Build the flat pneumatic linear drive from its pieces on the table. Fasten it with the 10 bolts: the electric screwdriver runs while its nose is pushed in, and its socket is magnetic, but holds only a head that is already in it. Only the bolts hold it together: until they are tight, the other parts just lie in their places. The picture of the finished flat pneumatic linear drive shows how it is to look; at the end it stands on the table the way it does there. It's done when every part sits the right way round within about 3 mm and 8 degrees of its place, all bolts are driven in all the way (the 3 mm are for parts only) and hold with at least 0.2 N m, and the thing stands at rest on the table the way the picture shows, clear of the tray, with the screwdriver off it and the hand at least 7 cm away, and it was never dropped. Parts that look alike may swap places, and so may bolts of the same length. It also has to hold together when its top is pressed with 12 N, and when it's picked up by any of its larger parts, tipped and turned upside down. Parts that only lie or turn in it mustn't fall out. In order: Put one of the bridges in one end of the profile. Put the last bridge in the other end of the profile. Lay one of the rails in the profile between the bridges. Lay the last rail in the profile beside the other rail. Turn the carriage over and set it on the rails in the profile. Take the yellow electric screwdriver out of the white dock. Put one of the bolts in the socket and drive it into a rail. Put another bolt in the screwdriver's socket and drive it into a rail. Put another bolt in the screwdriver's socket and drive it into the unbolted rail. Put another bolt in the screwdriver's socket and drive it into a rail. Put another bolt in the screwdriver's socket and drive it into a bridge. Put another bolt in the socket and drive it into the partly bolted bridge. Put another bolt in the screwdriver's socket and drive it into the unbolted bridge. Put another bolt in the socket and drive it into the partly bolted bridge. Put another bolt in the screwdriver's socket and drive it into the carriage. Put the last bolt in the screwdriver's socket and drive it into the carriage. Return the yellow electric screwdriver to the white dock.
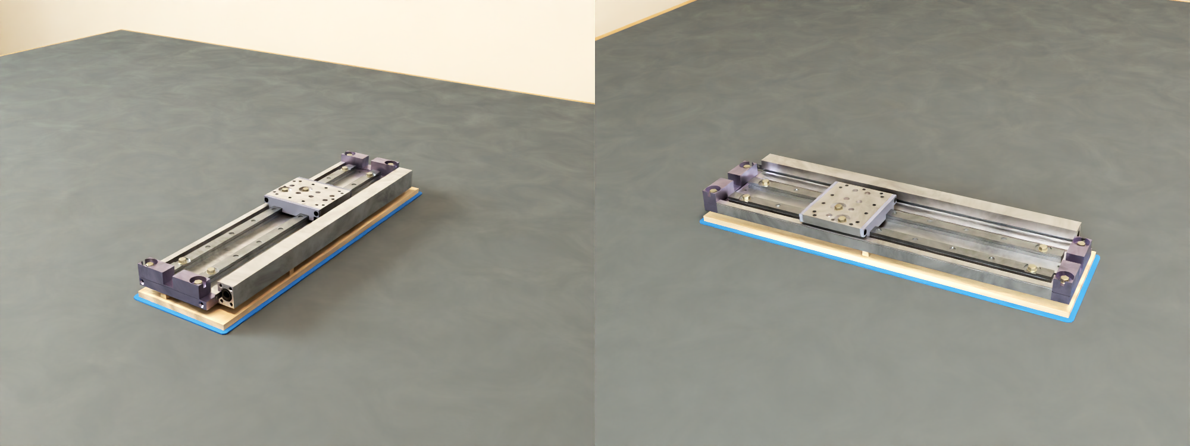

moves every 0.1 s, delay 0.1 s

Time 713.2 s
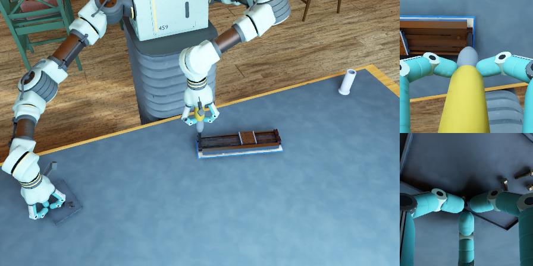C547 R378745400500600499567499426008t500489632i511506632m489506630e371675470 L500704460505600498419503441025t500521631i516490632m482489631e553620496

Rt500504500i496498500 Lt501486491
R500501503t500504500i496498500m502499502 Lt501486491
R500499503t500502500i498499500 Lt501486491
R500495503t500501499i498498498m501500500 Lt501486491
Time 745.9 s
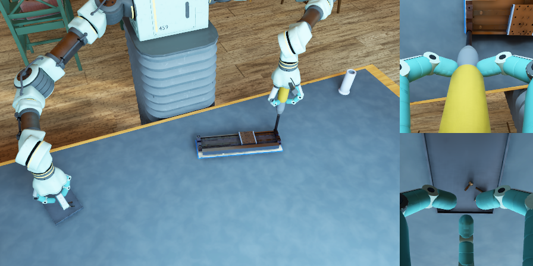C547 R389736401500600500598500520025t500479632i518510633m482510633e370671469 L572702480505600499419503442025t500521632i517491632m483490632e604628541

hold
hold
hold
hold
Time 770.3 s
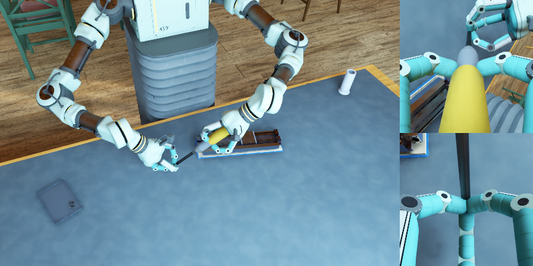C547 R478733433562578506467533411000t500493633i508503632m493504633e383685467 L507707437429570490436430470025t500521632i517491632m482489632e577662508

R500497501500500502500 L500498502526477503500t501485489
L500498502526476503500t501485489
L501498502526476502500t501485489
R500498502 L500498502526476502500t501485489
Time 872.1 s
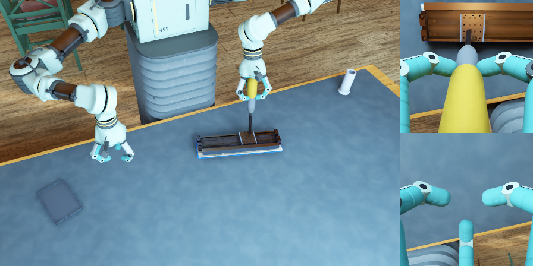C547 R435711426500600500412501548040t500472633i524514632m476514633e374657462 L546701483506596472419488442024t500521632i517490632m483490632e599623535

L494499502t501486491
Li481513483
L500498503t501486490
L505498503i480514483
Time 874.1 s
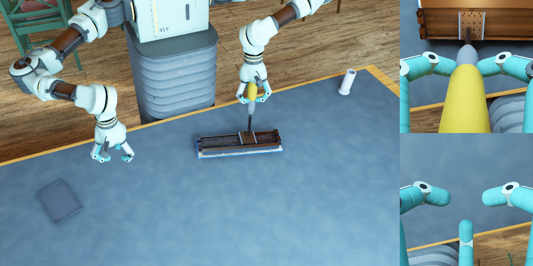C547 R435711426500600500412501548040t500472633i524514632m476514633e374657462 L545701480505599484419495441025t500521632i517490632m483489632e597622531

L502497485511500501500t501486490i480513482
L502498485510500501500t501486490
L501498489508500501500t501486490
L501499494t501486490
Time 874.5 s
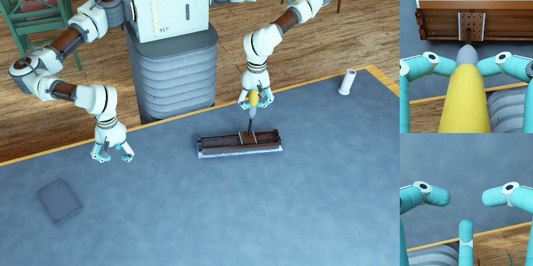C547 R435711426500600500412501548040t500472633i524514632m476514633e374657462 L546701474503600498419501441025t500521632i517490632m483489632e592621525

Lt501486490
Lt501486490
Lt501486490
Lt501486490
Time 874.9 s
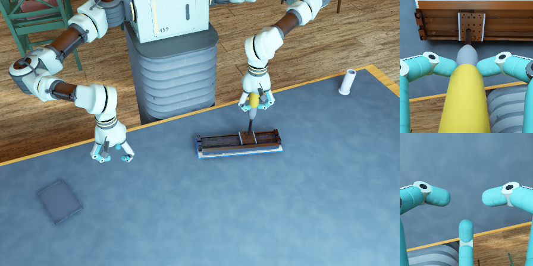C547 R435711426500600500412501548040t500472633i524514632m476514633e374657462 L546701473503600500419503441025t500521632i517490632m483489632e590622523

Lt501486490
Lt501486490e509534500
L500499501t501486490
L501503502t501486491i480513483
L501503501t501486491m514508489
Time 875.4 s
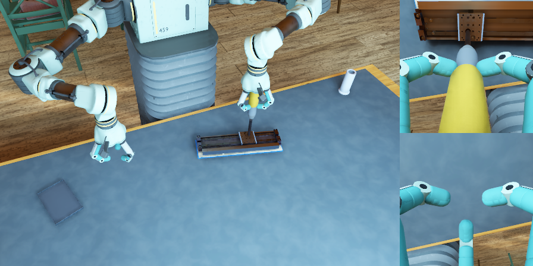C547 R435711426501600500412501548040t500472633i524514632m476514633e374658462 L546701473503600500419503441025t500521632i517490632m483489632e593629523

L500504502t501486490i480514482
L500505502t501486490
hold
Lt501486491
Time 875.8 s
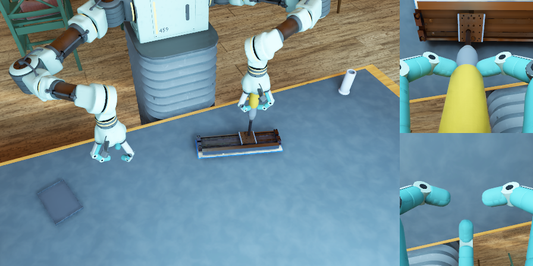C547 R435711426501600499412501548040t500472633i524514632m476514633e374658462 L546702473503600500419502441024t500521631i517490632m483490631e593631523

Lt501486491i480514483
L500504502t501486491
L500504502t501486491
Lt501486491
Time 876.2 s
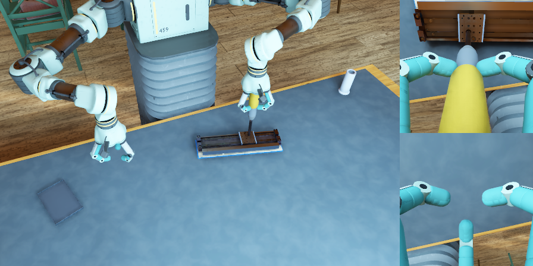C547 R435711426500600500412501548040t500472633i524514632m476514633e374658462 L546702473503600500419502441024t500521632i517490632m483490631e593631523

Lt501486491
Lt501486491
Lt501486491
Lt501486491
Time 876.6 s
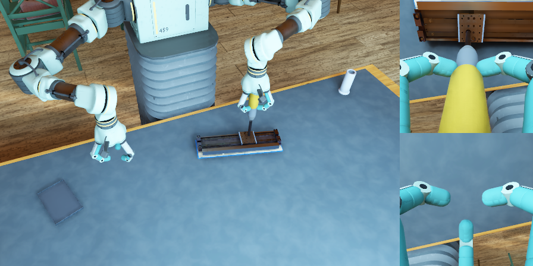C547 R435711426501600500412501548040t500472633i524514632m476514633e374658462 L546703473503600500419502441024t500521632i517490632m483490631e593631523

Lt501486491
Lt501486491
L501504502t501486491
Lt501486491
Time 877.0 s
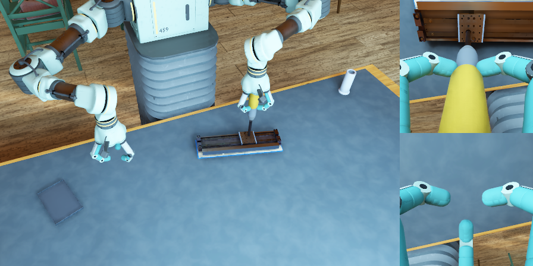C547 R435711426501600500412501548040t500472633i524514632m476514633e374658462 L546703473503600500419502441024t500521632i517490632m483490631e593631523

Lt501486491
L500504502i480514482
hold
Lt501486491
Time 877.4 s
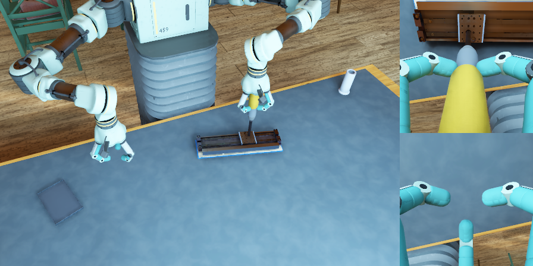C547 R435711426501600500412501548040t500472633i524514632m476514633e374658462 L546703473503600500419502441024t500521632i517490632m483490631e593631523

L501504502t501486491i481514483
Lt501486491
L501504502t501486491
Lt501486491i480514482m514507490
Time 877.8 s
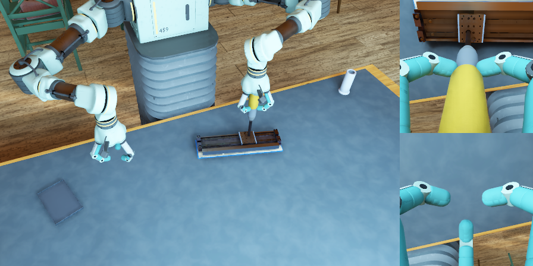C547 R435711426501600500412501548040t500472633i524514632m476514633e374658462 L546703473503600500419502441024t500521632i517490632m483490631e593631523

L500505502t501486491
Lt501486491
Lt501486491
Lt501486491i481514483
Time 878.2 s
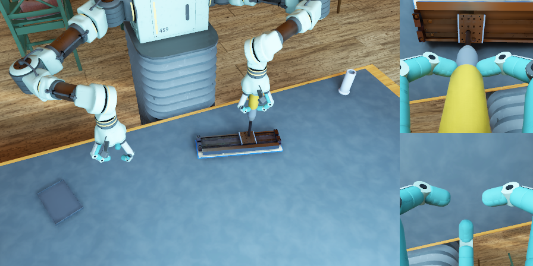C547 R435711426501600500412501548040t500472633i524514632m476514633e374658462 L546703473503600500419502441024t500521631i517490632m483490631e593632523

Lt501486491
L501504502t501486491
Lt501486491
L501505502t501486491
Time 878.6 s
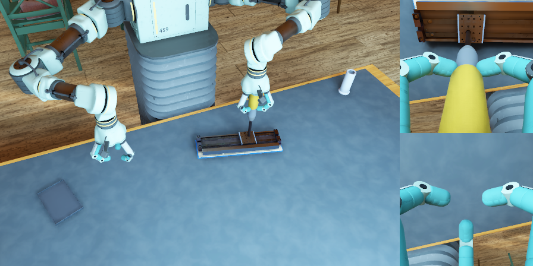C547 R435711426501600500412501548040t500472633i524514632m476514633e374658462 L546704473503600500419502441024t500521632i517490632m483490631e593632522

Lt501486491
Lt501486491
Lt501486491
Lt501486491
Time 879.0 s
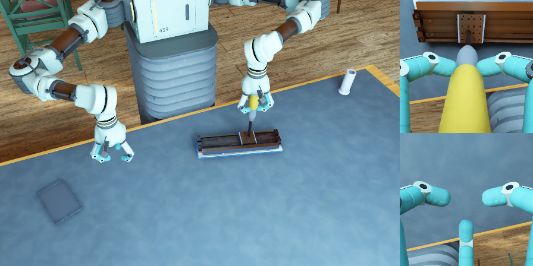C547 R435711426501600500412501548040t500472633i524514632m476514633e374658462 L546704473503600500419502441024t500521631i517490632m483490631e593632523

Lt501486491
L500505502t501486491
Lt501486491
Lt501486491
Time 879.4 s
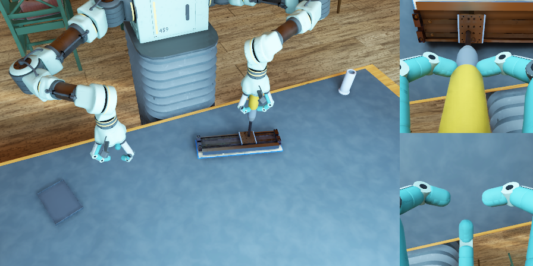C547 R435711426501600500412501548040t500472633i524514632m476514633e374658462 L546704473503600500419502441024t500521631i517490632m483490631e593632522

Lt501486491
Lt501486491
L501505502t501486491
Lt501486491i482517482m517504490
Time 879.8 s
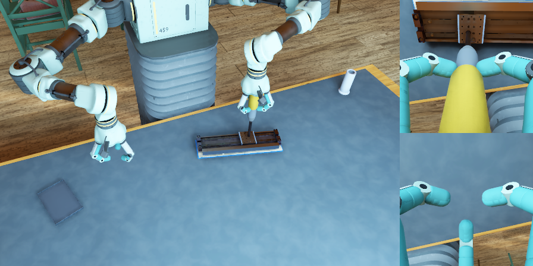C547 R435711426501600500412501548040t500472633i524514632m476514633e374658462 L546704473503600500420502441025t500521631i515488632m481492631e593632522

Li483519481
Lt501486491i485515486
hold
Lt501486491i483514485
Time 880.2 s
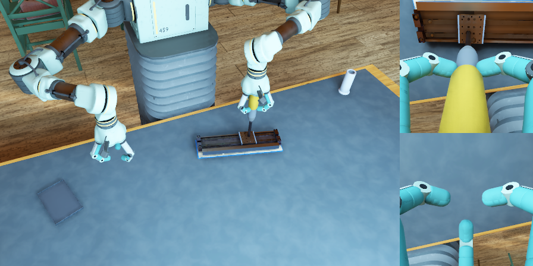C547 R435711426501600500412501548040t500472633i524514632m476514633e374658462 L546704473503600499420502441025t500521632i517490632m483490631e593632522

Lt501486491i481515483
Lt501486491m515506490
Lt501486491
Lt501486491i482514484
Lt501486491
Lt501486491
Li481515483
hold
Lt501486491i482514484
Lt501486491
hold
Li481515483
L501504502
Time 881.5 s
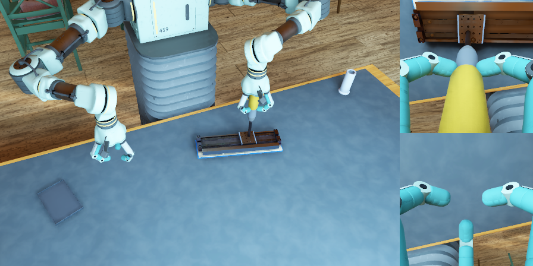C547 R435711426501600500412501548040t500472633i524514632m476514633e374658462 L546704473503600500419502441025t500521631i517490632m483489631e593632522

L501503502
L501501502t501486491i482514484
L501497502
L500491502i481515483
L500484502t501486490
L500478501t501486490
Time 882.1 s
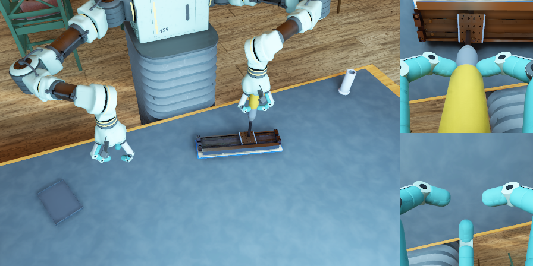C547 R435711426500600500412501548040t500472633i524514632m476514633e374658462 L546703473503600500419502441025t500521632i517490632m483490631e593631523

L499472501t501486490
L499477502t501486490i481514483
L499482501t501486490
L500489501t501486490
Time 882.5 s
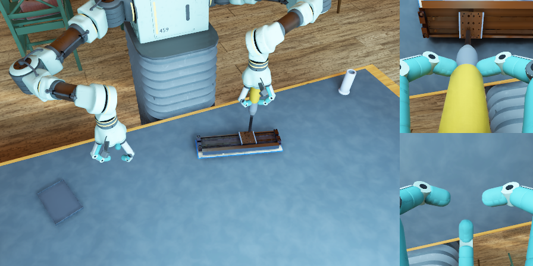C547 R435711426500600500412501548040t500472633i524514632m476514633e374658462 L546695473503600500419502441025t500521632i518490632m483489631e593626524

L500494501t501486490
Lt501486490
Lt501486490
Lt501486490
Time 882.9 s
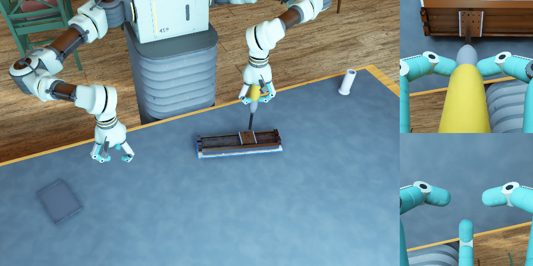C547 R435711426500600500412501548040t500472633i524514632m476514633e374658462 L546693473503600500419502441025t500521632i518490632m483489631e592625524

Lt501486490
Lt501486490
Lt501486490
Lt501486490
Lt501486490
Lt501486490
Lt501486490
Lt501486490
Lt501486490
Lt501486490
Lt501486490
Lt501486490
Lt501486490
Lt501486490
Lt501486490
Lt501486490
Lt501486490
Lt501486490
Lt501486490
Lt501486490
Lt501486490i480514482m514507490
Lt501486490
Lt501486490
Lt501486490
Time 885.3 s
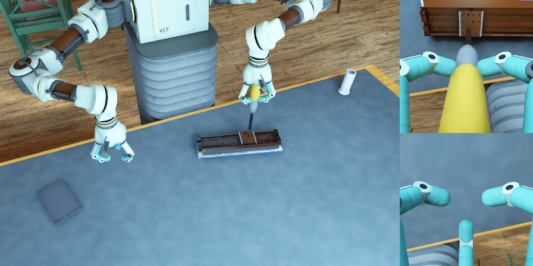C547 R435711426500600500412501548040t500472633i524514632m476514633e374658462 L546693473503600500419502441025t500521632i517490632m483490631e592625524

Lt501486490
Lt501486490
Lt501486490
Lt501486490
Lt501486490
Lt501486490
Lt501486490
Lt501486490
Lt501486490
Lt501486490
Lt501486490
Lt501486490
Lt501486490
Lt501486490
Lt501486490
Lt501486490
Lt501486490
Lt501486490
Lt501486490
Lt501486490
Lt501486490
Lt501486490
Lt501486490
Lt501486490
Lt501486490
Lt501486490
Lt501486490
Lt501486490
Lt501486490
Lt501486490
Lt501486490
Lt501486490
Lt501486490
Lt501486490
Lt501486490
Lt501486490
Lt501486490
Lt501486490
Lt501486490
Lt501486490i480513482
Lt501486490
Lt501486490
Lt501486490i480514481
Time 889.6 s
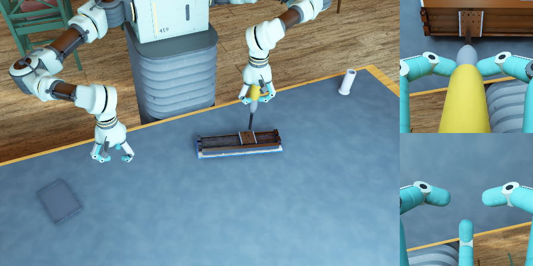C547 R435711426500600500412501548040t500472633i524514632m476514633e374658462 L546693473503600500419502441025t500521632i517490632m483490631e592625524

Lt501486490
Lt501486490
Lt501486490i480514482
Lt501486490
Lt501486490
Lt501486490
Lt501486490
Lt501486490
Lt501486490
Lt501486490
Lt501486490m515506490
Lt501486490
Lt501486490
Lt501486490
Lt501486490
Lt501486490
Lt501486490
Lt501486490
Lt501486490
Lt501486490m515506491
Lt501486490
Lt501486490
Lt501486490
Lt501486490
Lt501486490
Lt501486490
Lt501486490
Lt501486490
Lt501486490
Lt501486490
Lt501486490
Lt501486490
Lt501486490
Lt501486490
Lt501486490
Lt501486490
Lt501486490
Lt501486490
Lt501486490
Lt501486490
Lt501486490
Lt501486490
Lt501486490
Lt501486490m515506490
Lt501486490
Lt501486490
Lt501486490i481514482
Lt501486490
Lt501486490
L501498502t501486490
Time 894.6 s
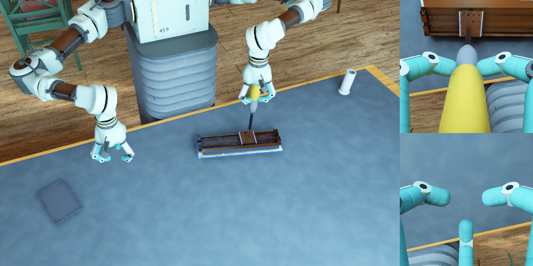C547 R435711426500600500412501548040t500472633i524514632m476514633e374658462 L546693473503600500419502441025t500521632i517490632m483489632e592625524

L505497504t501486490
L511496508500499500500t501486490
L521494514500497500500t501486490
L530492519500496500500t501486490
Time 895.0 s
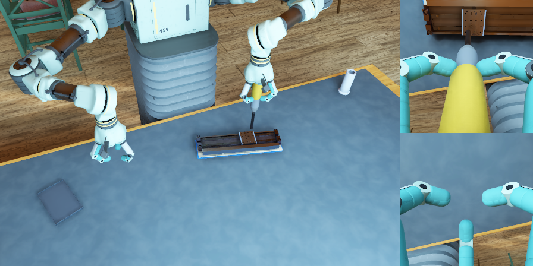C547 R435711426501600500412501548040t500472633i524514632m476514633e374658462 L548693474503600500420503440025t500521632i517490632m483489632e593625525

L537490525500495500500t501486490
L541490528500494500500t501486490
L543491530500494500500t501486490
L543491529500494500500t501486490
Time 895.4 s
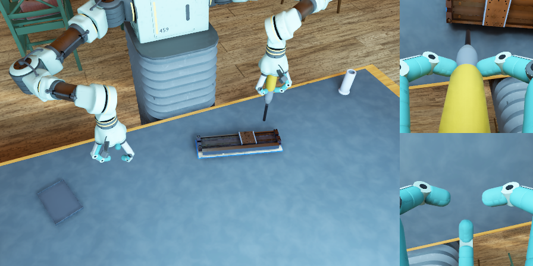C547 R435711426500600500412501548040t500472633i524514632m476514633e374658462 L561690483503600500424502435025t500521632i517490632m483489632e601624537

L543490529500494500500t501486490
L542490529500494500500t501486490
L542489529500494500500t501486490
L542489530501494500500t501486490
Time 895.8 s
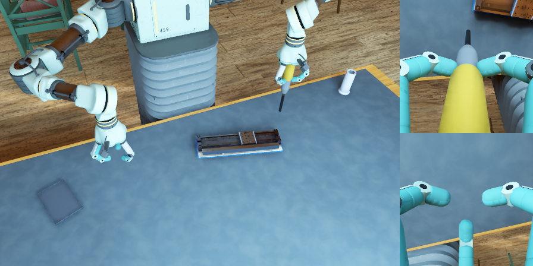C547 R435711426500600500412501548040t500472633i524514632m476514633e374658462 L577687493502600500429502430025t500521632i518490632m483489632e608625554

L542488529501494500500t501486490
L543488529501494500500t501486490
L543487529500494499500t501486490
L543488530500494499500t501486490
